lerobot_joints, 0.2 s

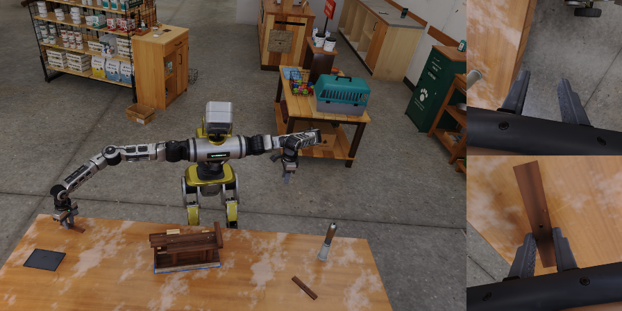R joints 90 96 -110 48 -76 75 -107, 203 -745 48, 1 0 -100, 84 -55 0, 23. L joints 143 74 -109 123 -60 108 -48, 297 300 300, 0 0 -100, -99 17 0, 38. Torso joints 340. Base. Camera 1472 -316 1346, -78 23 -58, 22 97 8
{"right_j1.pos": 90.2, "right_j2.pos": 96.4, "right_j3.pos": -110.4, "right_j4.pos": 48.4, "right_j5.pos": -75.7, "right_j6.pos": 75.1, "right_j7.pos": -106.7, "right_grip.pos": 21, "left_j1.pos": 142.5, "left_j2.pos": 73.6, "left_j3.pos": -109.4, "left_j4.pos": 123.4, "left_j5.pos": -60.3, "left_j6.pos": 107.8, "left_j7.pos": -48.0, "left_grip.pos": 35, "t1.pos": 340.4, "forward.pos": 0.0, "left.pos": 0.0, "turn_left.pos": 0.0}

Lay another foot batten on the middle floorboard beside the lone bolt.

{"right_j1.pos": 93.2, "right_j2.pos": 99.8, "right_j3.pos": -102.5, "right_j4.pos": 56.0, "right_j5.pos": -84.6, "right_j6.pos": 81.9, "right_j7.pos": -97.4, "right_grip.pos": 0, "left_j1.pos": 143.0, "left_j2.pos": 73.1, "left_j3.pos": -109.1, "left_j4.pos": 122.7, "left_j5.pos": -59.6, "left_j6.pos": 108.3, "left_j7.pos": -48.0, "left_grip.pos": 35, "t1.pos": 335.2, "forward.pos": 0.0, "left.pos": 0.0, "turn_left.pos": 0.0}
